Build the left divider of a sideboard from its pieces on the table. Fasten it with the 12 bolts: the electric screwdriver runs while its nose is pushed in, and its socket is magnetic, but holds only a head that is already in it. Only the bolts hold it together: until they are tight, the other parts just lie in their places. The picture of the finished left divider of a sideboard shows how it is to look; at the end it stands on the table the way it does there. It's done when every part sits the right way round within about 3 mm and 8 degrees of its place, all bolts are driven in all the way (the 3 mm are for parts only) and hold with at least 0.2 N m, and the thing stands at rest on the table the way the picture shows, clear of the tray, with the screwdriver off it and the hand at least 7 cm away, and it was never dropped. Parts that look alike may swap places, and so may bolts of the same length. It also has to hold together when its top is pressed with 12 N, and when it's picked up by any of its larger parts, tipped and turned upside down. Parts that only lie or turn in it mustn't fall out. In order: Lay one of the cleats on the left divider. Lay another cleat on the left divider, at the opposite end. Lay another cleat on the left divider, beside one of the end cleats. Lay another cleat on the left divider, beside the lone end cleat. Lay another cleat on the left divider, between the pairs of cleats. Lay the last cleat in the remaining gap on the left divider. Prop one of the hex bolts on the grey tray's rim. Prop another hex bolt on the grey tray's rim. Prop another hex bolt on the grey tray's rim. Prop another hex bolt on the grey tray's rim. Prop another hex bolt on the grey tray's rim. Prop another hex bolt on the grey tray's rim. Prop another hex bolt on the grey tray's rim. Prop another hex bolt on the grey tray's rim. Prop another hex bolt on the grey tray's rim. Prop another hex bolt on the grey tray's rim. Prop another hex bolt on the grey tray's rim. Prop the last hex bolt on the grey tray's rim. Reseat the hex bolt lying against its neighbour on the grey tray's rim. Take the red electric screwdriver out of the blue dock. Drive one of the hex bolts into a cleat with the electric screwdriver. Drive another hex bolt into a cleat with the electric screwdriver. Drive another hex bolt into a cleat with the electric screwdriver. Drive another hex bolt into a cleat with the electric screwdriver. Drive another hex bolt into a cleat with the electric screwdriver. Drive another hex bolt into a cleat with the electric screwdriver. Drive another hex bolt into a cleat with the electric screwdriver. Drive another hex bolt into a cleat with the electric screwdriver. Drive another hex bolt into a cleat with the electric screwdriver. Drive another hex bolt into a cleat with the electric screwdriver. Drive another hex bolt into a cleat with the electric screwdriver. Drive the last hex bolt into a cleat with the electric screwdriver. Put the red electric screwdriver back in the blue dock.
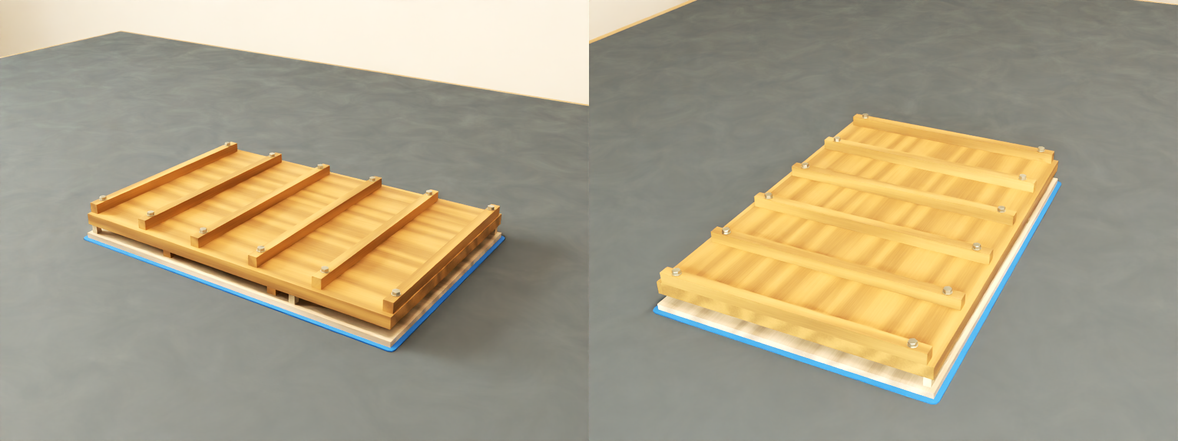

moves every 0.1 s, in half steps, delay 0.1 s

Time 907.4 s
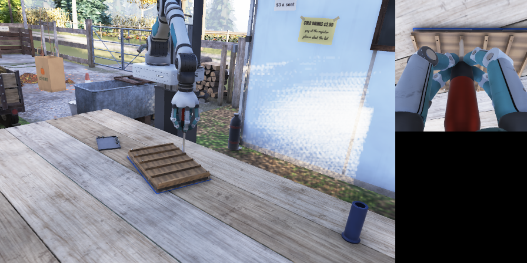C520 R494596519500600502460502408020t500481645i518494645m511515645r490514645l484495646e468479601

Rt503520487
R499510504t503520487
Rt503520487
Rt503520487m484474478
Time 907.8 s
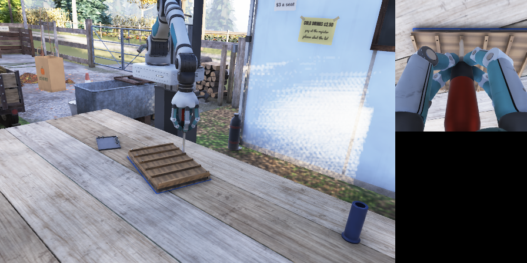C520 R494596519500600502460502408020t500481645i518494645m511515645r490514645l484495646e468479601

Rt503520487
Rt503520487
Rt503520487
R499510504t503520487m484474479
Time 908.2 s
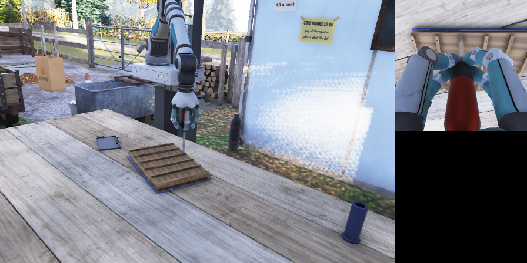C520 R494596519500600502460502408020t500481645i518494645m511515645r490514645l484495646e468479601

Rt503520487
Rt503520487i470513476
R499510504t503520487
Rt503520487
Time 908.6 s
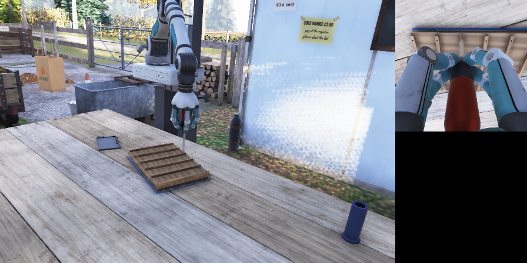C520 R494596519500600502460502408020t500481645i518494645m511515645r490514645l484495646e468479601

Rt503520487
R499510504t503520487
Rt503520487
Rt503520487
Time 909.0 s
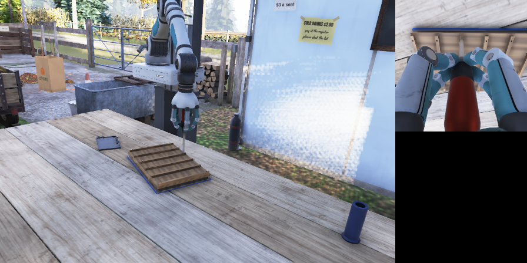C520 R494596519500600502460502408020t500481645i518494645m511515645r490514645l484495646e468479601

Rt503520487
Rt503520487
Rt503520487
Rt503520487
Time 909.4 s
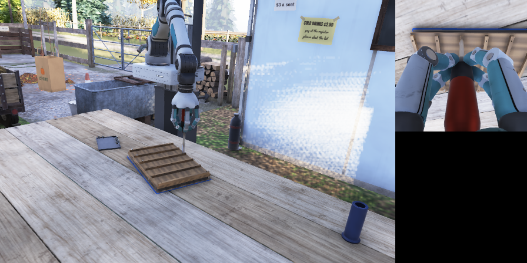C520 R494596519500600502460502408020t500481645i518494645m511515645r490514645l484495646e468479601

Rt503520487
Rt503520487
Rt503520487
Rt503520487
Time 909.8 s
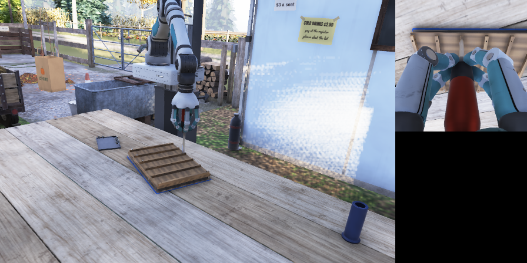C520 R494597519500600502460502408020t500481645i518494645m511515645r490514645l484495646e468479601

Rt503520487
Rt503520487
Rt503520487
Rt503520487i471513477m484473478
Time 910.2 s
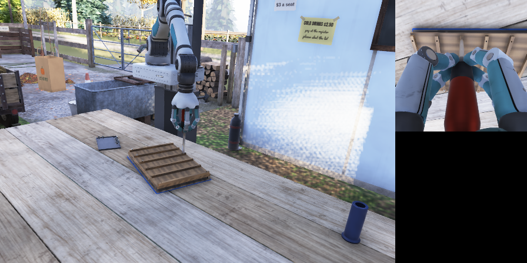C520 R494597519500600502460502408020t500481645i518494645m511515645r490514645l484495646e468479601

Rt503520487i472517477m482477480r515474478l524503484
Rt503520487m482477481
Rt503521487m482475479
R499508504500500500500t503521487i470515476m482474477
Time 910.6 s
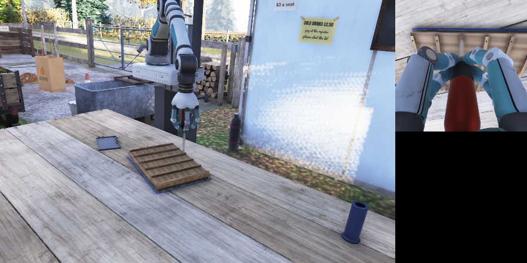C520 R494597519500600502461502408020t500481645i518494645m512515645r491514645l484495646e468479601

Rt503521487
Rt503521487i471515477m484474479r518476478l524506484
Rt503520487m484475479
Rt503520487
Rt503520487m484474479
Rt503520487i470515476m483474478
Rt503521487
Rt503521487
Rt503521487i471515477
Rt503520487m484475479
Rt503520487
Rt503520487
Rt503520487i470515476m483474478
Rt503521487
Rt503521487
Rt503521487i471515477
Rt503520487m484475479
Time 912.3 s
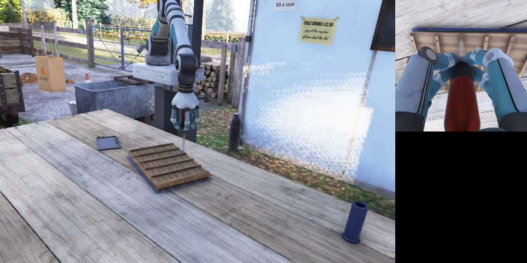C520 R494597519500600502461502408020t500481645i518494645m511515645r490514645l484494646e468480600

Rt503520487
Rt503520487
Rt503520487i470515476m483474478
Rt503521487
Rt503521487
Rt503521487i471515476m484474479
Rt503520487i471515477m484475479
Rt503520487
Rt503520487m484474479
Rt503520487i470515476m483474478
Rt503521487
Rt503521487
Rt503520487i471515476m484474479
Rt503520487i471515477m484475479
R499504504t503520487
R499494504t503520487i470515476m483474478
R499484504t503521487
R499480504t503521487
R492468507499502498500t503520487i471515477m485476481
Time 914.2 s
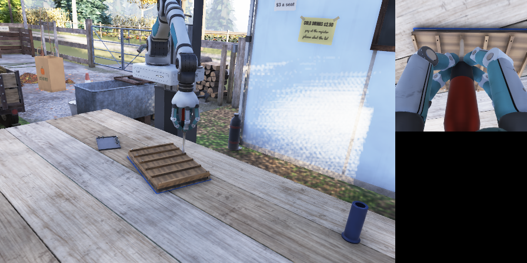C520 R494596519500600502461502408020t500481645i518494646m511515645r490514645l484495646e468479601

R471458514502504493500t503520487
R445458519506508485500t503520487m484475479
R418476526511516482500t503520487m484474478
R403494531514520478500t503520487
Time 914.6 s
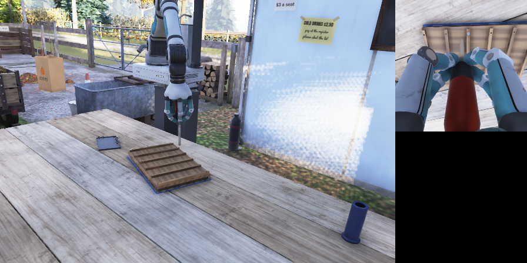C520 R488588521505600504458506410020t500481645i518494646m511515645r490514645l484494646e463473604

R399504532514520478500t503520487i471515476m484475479
R400506534511520477500t503520487
R404506539511522477500t503520487
R402506542509524478500t503520487m484474479
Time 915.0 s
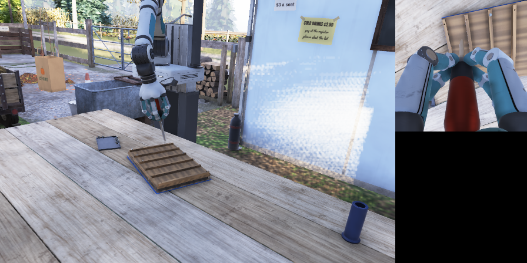C520 R464589529526596511446524420020t500481645i518495645m511515645r490514645l484494646e449469605

R401506544507526477500t503520487
R402506548507528477500t503520487
R407506549505528477500t503520487
R410510552502528476500t503520487l524507484
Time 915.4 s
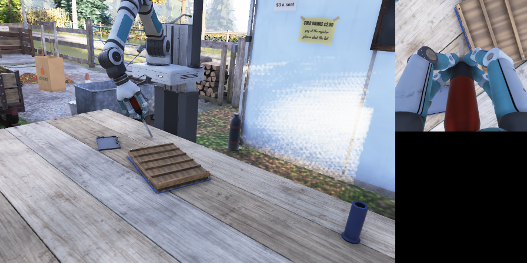C520 R446591537542590510437537432020t500481645i518495645m511515645r490514645l484494646e434468608

R411512556500530477500t503520487
R411514560500532477500t503520487
R414514565499534477500t503520487m485475480
R418514570499536477500t503520487
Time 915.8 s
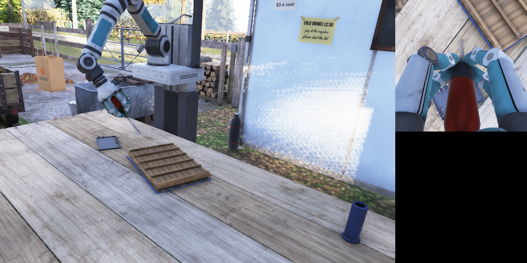C520 R424594550561579497431552450020t500481645i518495645m511515645r490514645l484494646e419468612

R421514573497538478500t503520487i470514476
R425516576495540479500t503520487m484474479
R428518580493542479500t503520487
R430520581492544477500t503520487r518477478
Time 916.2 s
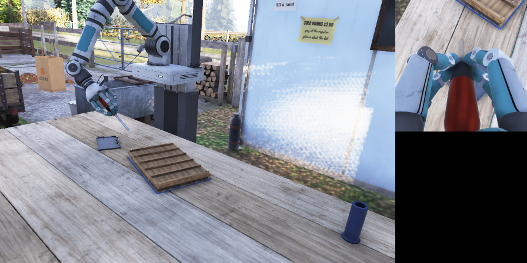C520 R407597565569567474428562469020t500481645i518495645m511515645r490514645l484494646e403470621

R435522583491546480500t503520487m485475480l523507484
R441520588491550480500t503520487
R448518594489552480500t503520487
R452516595488554483500t503520487m484474479
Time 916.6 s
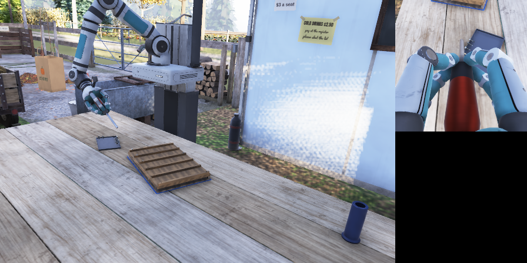C520 R394601580566555449431571488020t500481645i518495645m511515645r490514645l484494646e387474634

R456518589489556485500t503520487
R461524577490552489500t503520487
R471538556494540489500t503520487
R482550534497524491500t503520487m485474480
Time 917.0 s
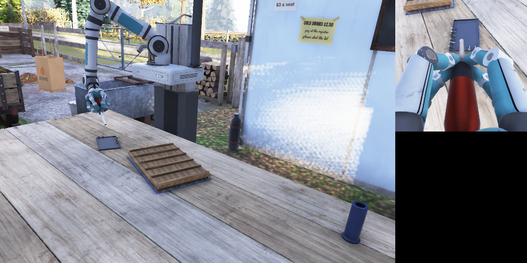C520 R383606599544542421439579508020t500481645i518495645m511515645r490514645l484494646e375479653

R493552515500512494500t503520487
R499540504501506496500t503520487
R503520501t503520487m484474479
Rt503520487
